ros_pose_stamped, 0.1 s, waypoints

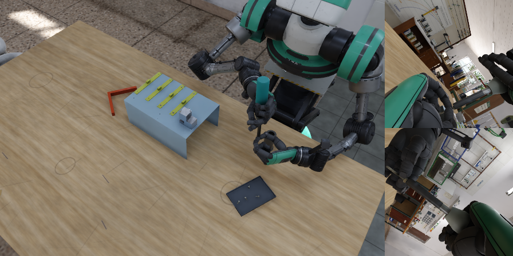R 604 62 324, 99 12 -9, -12 99 0, 0, tips 15 51 120, 23 45 124, 5 37 118, -10 39 72, -22 38 69. L 544 59 208, -11 -97 22, -99 11 0, 0, tips 18 -39 106, 19 -52 108, 6 -44 67, -10 -41 60, -22 -40 54. Base. Camera 1146 260 1013, -50 -38 -78, -60 80 -1
right_pose: {position: {x: 0.6043, y: 0.0619, z: 0.3242}, orientation: {x: -0.046, y: 0.736, z: 0.041, w: 0.674}}
right_gripper: {position: 0.0000}
right_thumb: {thumb_x: 0.0152, thumb_y: 0.0507, thumb_z: 0.1200}
right_index: {index_x: 0.0231, index_y: 0.0450, index_z: 0.1237}
right_middle: {middle_x: 0.0047, middle_y: 0.0367, middle_z: 0.1183}
right_ring: {ring_x: -0.0096, ring_y: 0.0391, ring_z: 0.0721}
right_little: {little_x: -0.0220, little_y: 0.0376, little_z: 0.0694}
left_pose: {position: {x: 0.5437, y: 0.0586, z: 0.2084}, orientation: {x: 0.414, y: -0.467, z: 0.521, w: 0.582}}
left_gripper: {position: 0.0000}
left_thumb: {thumb_x: 0.0176, thumb_y: -0.0394, thumb_z: 0.1061}
left_index: {index_x: 0.0193, index_y: -0.0518, index_z: 0.1079}
left_middle: {middle_x: 0.0064, middle_y: -0.0438, middle_z: 0.0675}
left_ring: {ring_x: -0.0096, ring_y: -0.0410, ring_z: 0.0601}
left_little: {little_x: -0.0217, little_y: -0.0403, little_z: 0.0545}
base: {forward: 0.0000, left: 0.0000, turn_left: 0.000}

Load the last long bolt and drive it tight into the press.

right_pose: {position: {x: 0.6036, y: 0.0609, z: 0.3243}, orientation: {x: -0.045, y: 0.739, z: 0.041, w: 0.671}}
right_thumb: {thumb_x: 0.0295, thumb_y: 0.0745, thumb_z: 0.1050}
right_index: {index_x: 0.0142, index_y: 0.0211, index_z: 0.1078}
right_middle: {middle_x: 0.0039, middle_y: 0.0316, middle_z: 0.1143}
right_ring: {ring_x: -0.0096, ring_y: 0.0402, ring_z: 0.0656}
right_little: {little_x: -0.0214, little_y: 0.0394, little_z: 0.0594}
left_pose: {position: {x: 0.5433, y: 0.0590, z: 0.2076}, orientation: {x: 0.414, y: -0.468, z: 0.521, w: 0.582}}
left_gripper: {position: 0.0009}
left_thumb: {thumb_x: 0.0182, thumb_y: -0.0417, thumb_z: 0.1044}
left_index: {index_x: 0.0192, index_y: -0.0499, index_z: 0.1068}
left_middle: {middle_x: 0.0063, middle_y: -0.0440, middle_z: 0.0680}
left_ring: {ring_x: -0.0097, ring_y: -0.0410, ring_z: 0.0610}
left_little: {little_x: -0.0210, little_y: -0.0403, little_z: 0.0547}
base: {forward: 0.0001, left: -0.0004, turn_left: 0.000}
